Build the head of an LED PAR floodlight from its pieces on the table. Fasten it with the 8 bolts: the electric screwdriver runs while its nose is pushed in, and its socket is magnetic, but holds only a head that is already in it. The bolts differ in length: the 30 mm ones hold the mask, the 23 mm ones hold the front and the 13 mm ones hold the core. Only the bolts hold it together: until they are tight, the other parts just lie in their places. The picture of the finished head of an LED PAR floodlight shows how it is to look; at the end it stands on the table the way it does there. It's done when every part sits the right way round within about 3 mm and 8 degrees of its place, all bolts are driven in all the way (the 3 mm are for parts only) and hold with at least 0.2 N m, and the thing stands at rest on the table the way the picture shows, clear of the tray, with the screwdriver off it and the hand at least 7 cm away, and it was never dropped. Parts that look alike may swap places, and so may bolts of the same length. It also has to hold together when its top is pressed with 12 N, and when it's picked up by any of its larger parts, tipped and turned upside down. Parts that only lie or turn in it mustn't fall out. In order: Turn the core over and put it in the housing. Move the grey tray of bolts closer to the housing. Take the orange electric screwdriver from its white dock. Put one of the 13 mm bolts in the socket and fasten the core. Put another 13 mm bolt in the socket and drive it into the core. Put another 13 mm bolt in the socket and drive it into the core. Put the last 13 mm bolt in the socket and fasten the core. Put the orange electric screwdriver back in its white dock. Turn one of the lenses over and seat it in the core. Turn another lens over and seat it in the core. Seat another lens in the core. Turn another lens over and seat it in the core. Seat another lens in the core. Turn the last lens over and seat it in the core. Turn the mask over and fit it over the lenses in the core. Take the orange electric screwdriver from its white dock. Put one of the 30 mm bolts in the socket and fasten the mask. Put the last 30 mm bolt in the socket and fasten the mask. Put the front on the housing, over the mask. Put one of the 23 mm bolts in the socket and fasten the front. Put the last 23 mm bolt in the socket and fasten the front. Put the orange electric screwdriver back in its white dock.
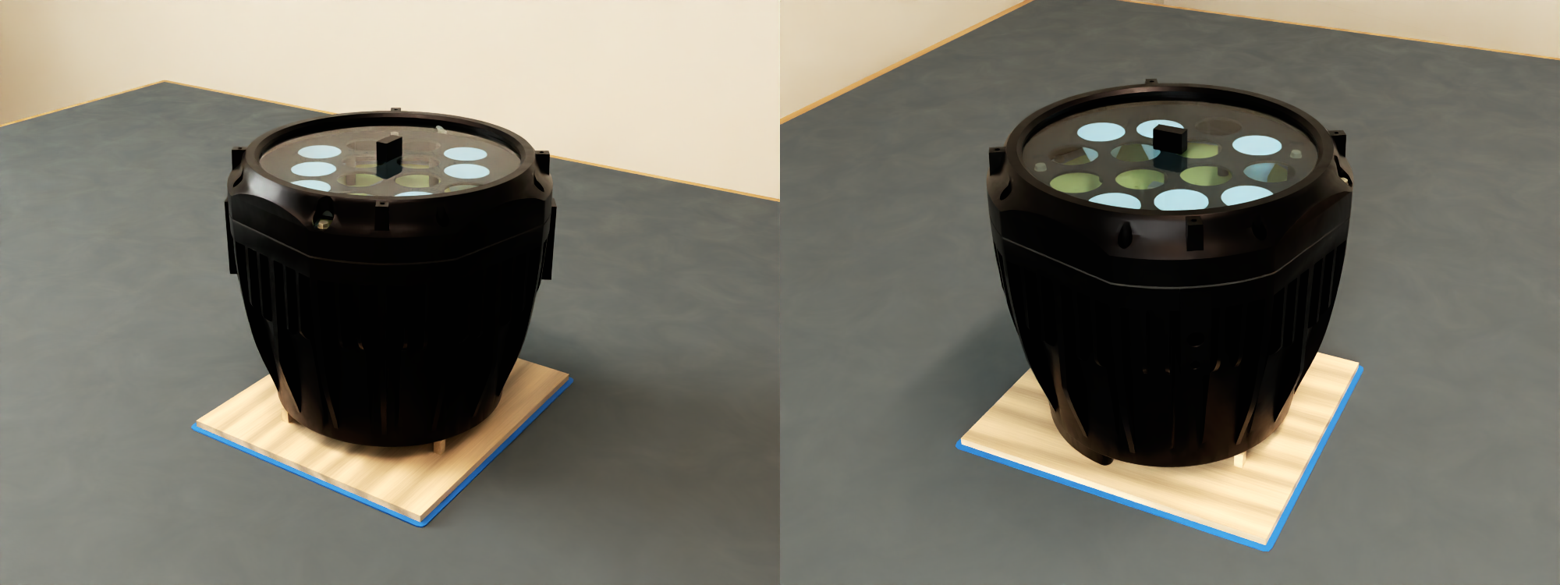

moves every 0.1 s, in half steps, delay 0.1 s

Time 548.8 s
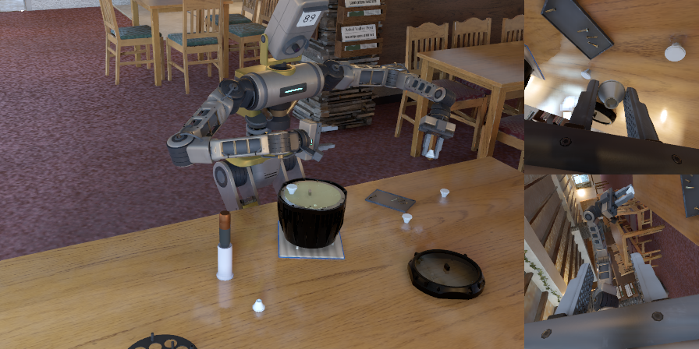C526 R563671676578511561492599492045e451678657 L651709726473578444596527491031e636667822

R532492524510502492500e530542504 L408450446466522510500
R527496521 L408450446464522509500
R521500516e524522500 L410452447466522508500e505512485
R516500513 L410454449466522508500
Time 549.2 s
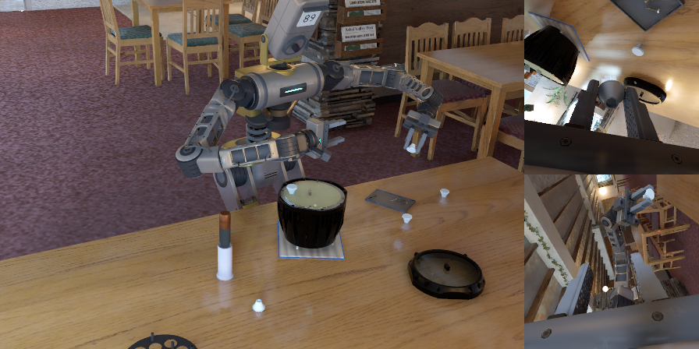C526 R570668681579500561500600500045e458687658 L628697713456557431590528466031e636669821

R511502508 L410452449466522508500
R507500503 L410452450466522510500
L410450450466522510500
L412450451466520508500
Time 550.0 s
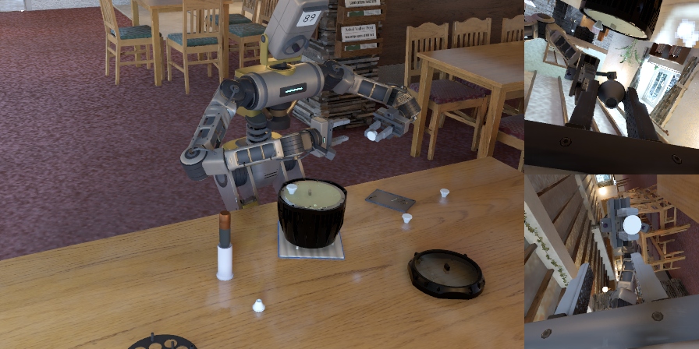C526 R572668683579500561500600500045e460688658 L591678693430518431571512431031e638685801

L435464467477516506500e490530435
L451474477483510505500
L468484484489506504500
L483492493494504501500
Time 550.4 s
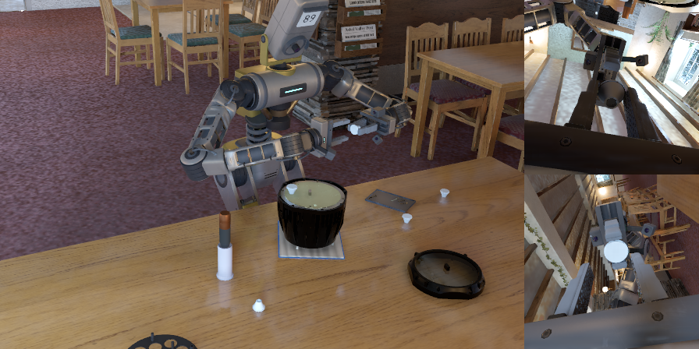C526 R572669683579500561500600500045e460688658 L577670686422502438562502422031e635692787

L494496497
hold
hold
hold
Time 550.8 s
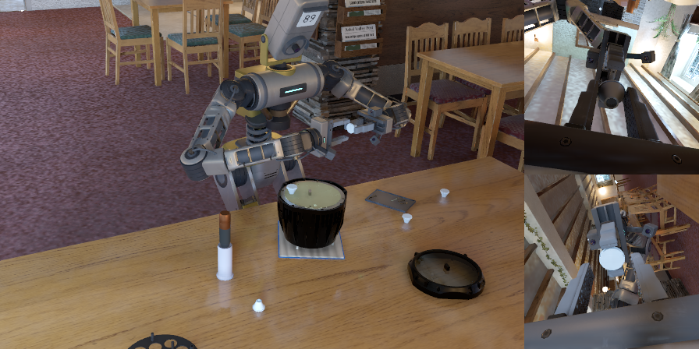C526 R572669683579500561500600500045e460688658 L575669685421500439561500421031e635693784

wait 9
R504500503
R507500505
R514500511
R520502514
R520500514
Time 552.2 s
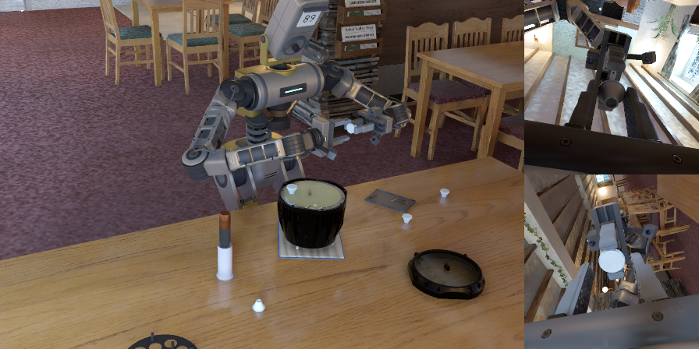C526 R574669684579500561500600500045e461688657 L575669685421500439561500421031e635693784

R515500509
hold
R502500500
R500500500
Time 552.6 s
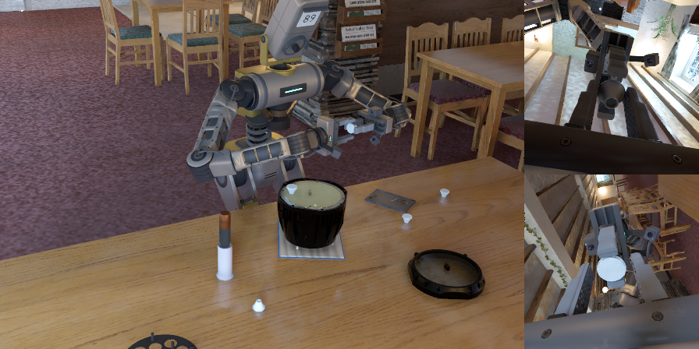C526 R577669686579500561500600500045e464689657 L575669685421500439561500421031e635693784

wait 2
R500500500500500498460
R500500500500500498460
R500500500500500500463
hold
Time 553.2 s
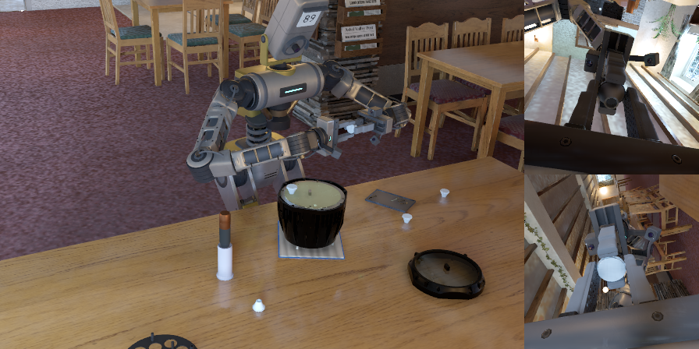C526 R577669686579499561501600500030e464689657 L575669685421500439561500421031e635693784

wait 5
L500500500500500500515
hold
hold
hold
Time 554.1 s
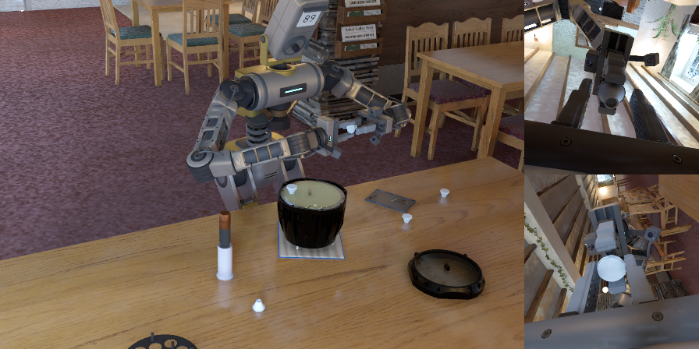C526 R577669686579500561500600500030e464689657 L575669685421500439561500421046e635693784

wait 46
L506500503
L511500508
L519500516
R498500500 L528500524
